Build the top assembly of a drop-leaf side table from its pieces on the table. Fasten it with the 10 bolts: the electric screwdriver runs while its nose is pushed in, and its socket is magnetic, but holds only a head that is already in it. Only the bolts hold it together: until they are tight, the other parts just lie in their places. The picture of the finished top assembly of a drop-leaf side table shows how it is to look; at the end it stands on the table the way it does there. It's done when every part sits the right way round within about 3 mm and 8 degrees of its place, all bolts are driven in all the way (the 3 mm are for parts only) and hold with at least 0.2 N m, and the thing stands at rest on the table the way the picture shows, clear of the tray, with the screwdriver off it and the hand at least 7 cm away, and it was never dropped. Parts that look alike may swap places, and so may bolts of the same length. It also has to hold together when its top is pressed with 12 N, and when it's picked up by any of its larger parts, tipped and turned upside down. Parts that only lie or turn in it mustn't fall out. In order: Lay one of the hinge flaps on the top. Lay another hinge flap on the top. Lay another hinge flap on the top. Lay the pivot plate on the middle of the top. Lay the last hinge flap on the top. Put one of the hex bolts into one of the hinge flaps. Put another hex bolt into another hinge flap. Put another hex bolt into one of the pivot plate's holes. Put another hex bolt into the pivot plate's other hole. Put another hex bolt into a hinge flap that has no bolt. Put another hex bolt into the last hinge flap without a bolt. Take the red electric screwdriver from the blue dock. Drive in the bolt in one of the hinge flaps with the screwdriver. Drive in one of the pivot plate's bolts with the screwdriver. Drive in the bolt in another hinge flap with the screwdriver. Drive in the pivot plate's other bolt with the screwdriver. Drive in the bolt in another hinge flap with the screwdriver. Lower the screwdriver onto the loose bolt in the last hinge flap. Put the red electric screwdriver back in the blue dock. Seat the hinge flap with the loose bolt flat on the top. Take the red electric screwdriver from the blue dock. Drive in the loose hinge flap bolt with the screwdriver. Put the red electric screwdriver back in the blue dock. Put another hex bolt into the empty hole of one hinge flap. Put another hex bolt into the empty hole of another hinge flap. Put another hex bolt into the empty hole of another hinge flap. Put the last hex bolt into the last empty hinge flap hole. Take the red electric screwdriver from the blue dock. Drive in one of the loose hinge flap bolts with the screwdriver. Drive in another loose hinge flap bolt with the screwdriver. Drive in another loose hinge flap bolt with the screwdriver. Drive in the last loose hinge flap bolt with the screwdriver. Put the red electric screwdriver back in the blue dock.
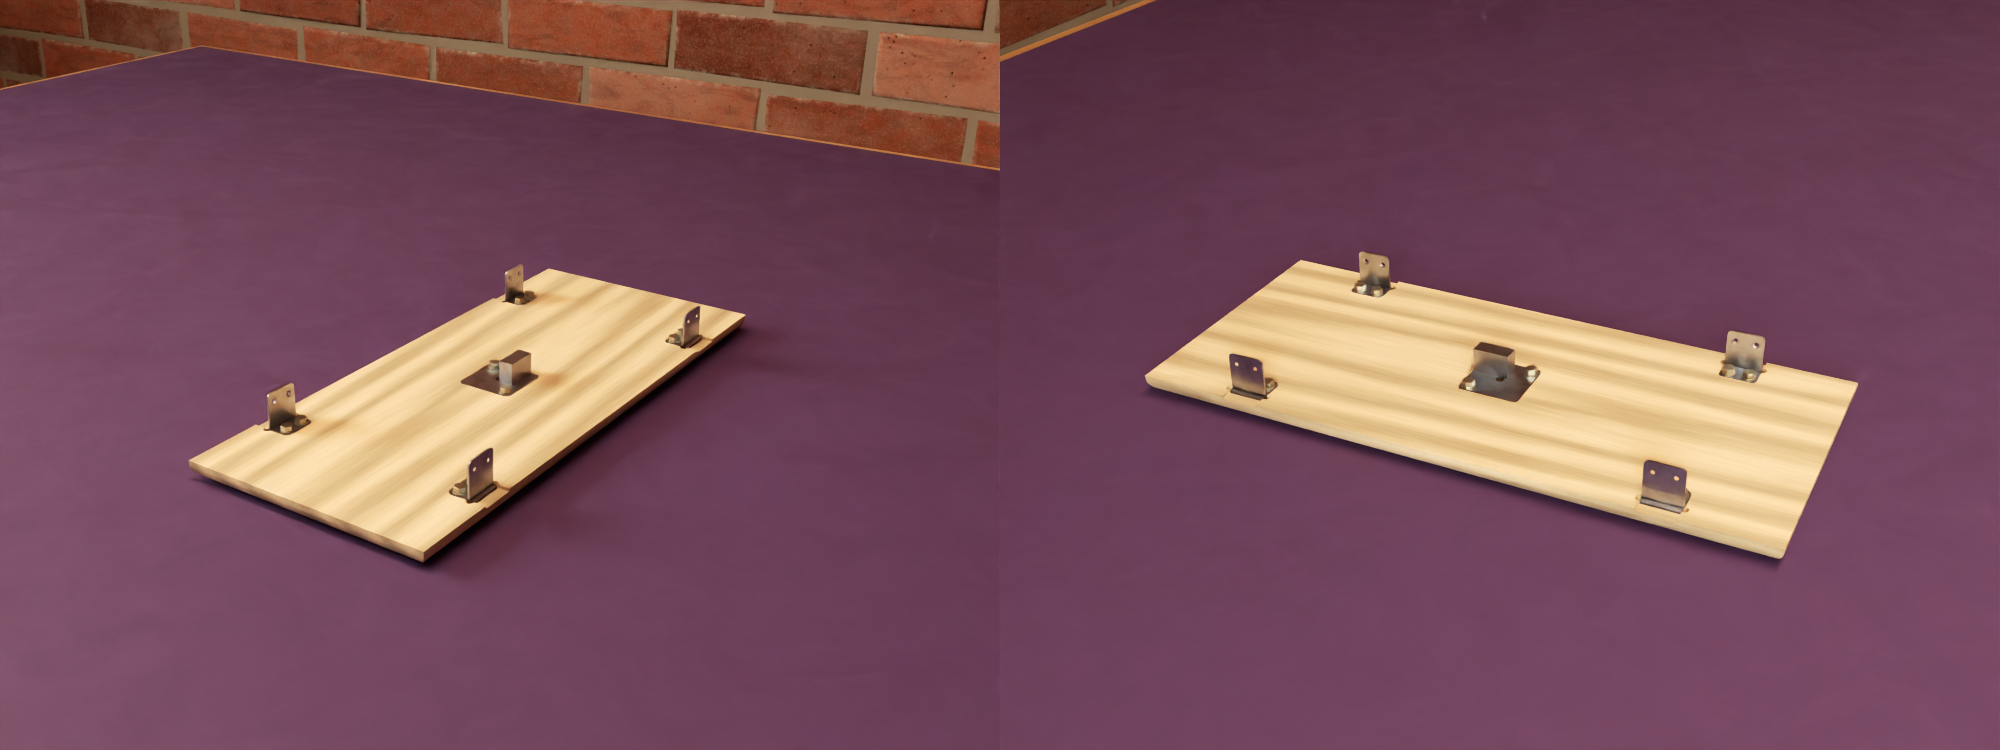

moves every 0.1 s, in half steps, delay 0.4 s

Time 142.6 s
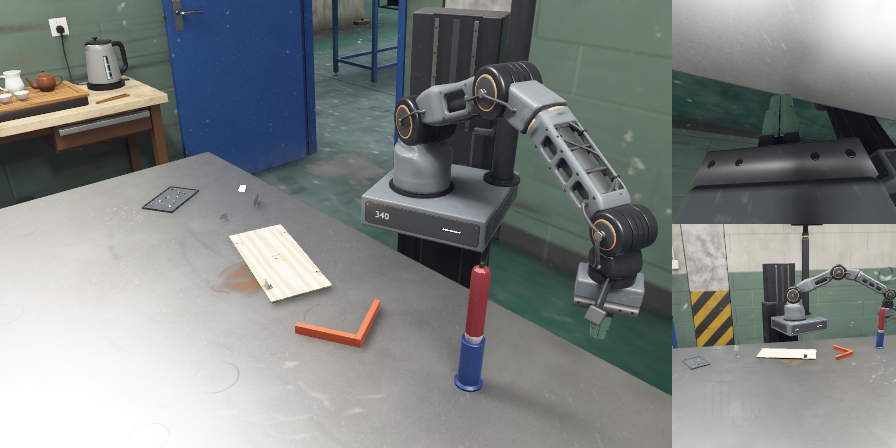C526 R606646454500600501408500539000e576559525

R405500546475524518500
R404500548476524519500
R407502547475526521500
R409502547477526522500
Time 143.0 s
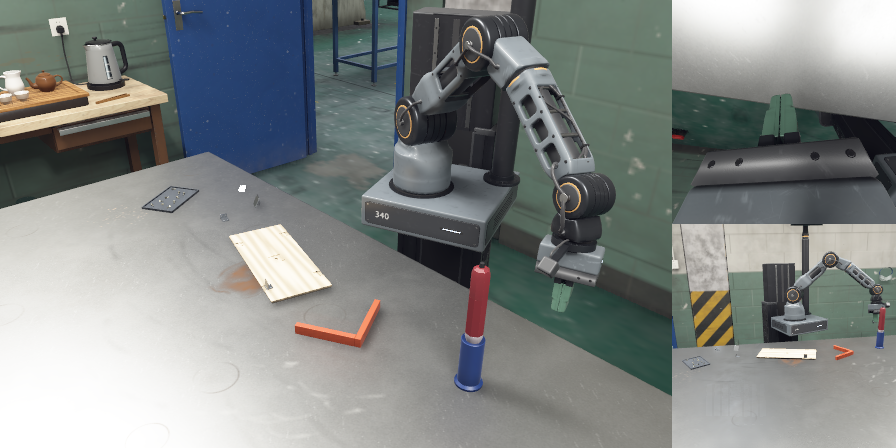C526 R591642462491598485414500552000e571546534

R409502547478526523500
R407502547478526523500
R405502549478526526500
R401502551480526528500
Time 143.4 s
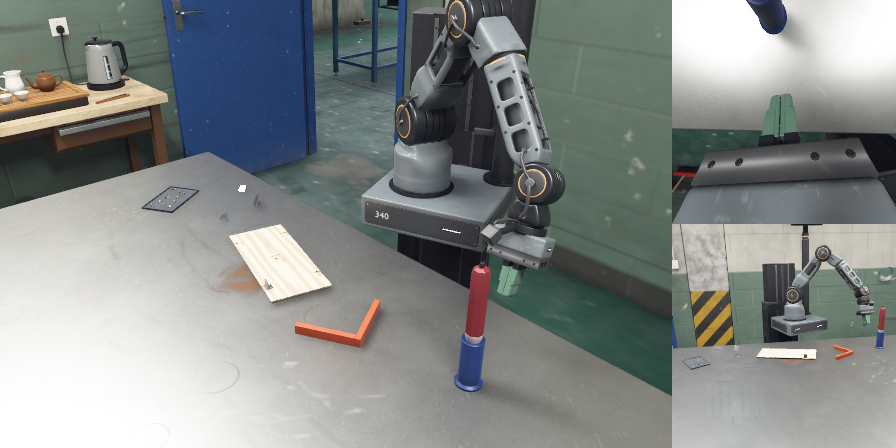C526 R569642474471590469427500568000e564535545

R404500550481526529500
R407500547483526527500
R405500549483526530500
R404500548485526531500
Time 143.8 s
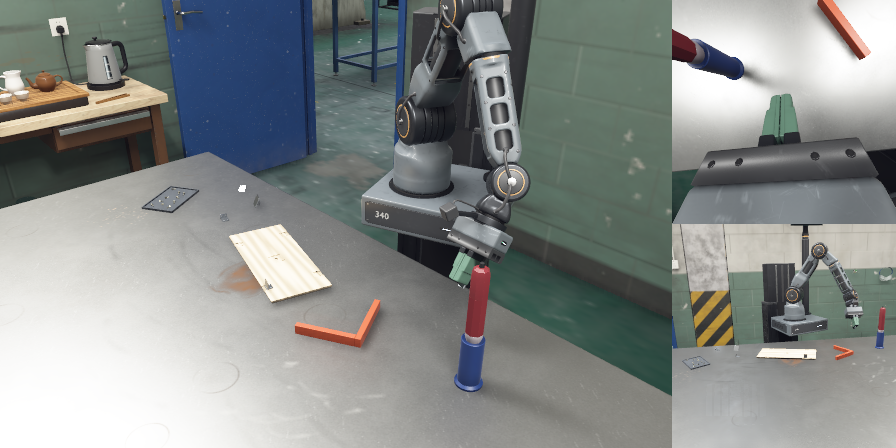C526 R551643483452580463439500579000e562533548

R404500550487526531500
R403498552489526532500
R403496552489526532500
R403494552490526534500
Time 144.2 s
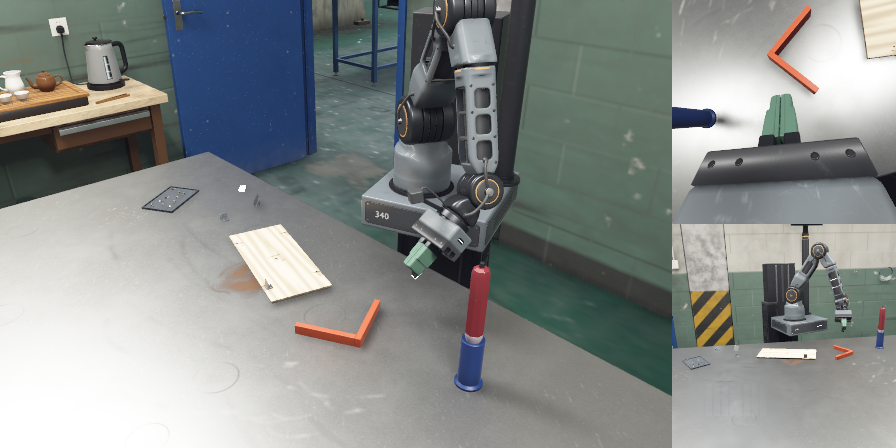C526 R531643494431564465454500589000e559533546

R404494553492526532500
R410498553495526532500
R418510549496524530500
R433528541497520526500
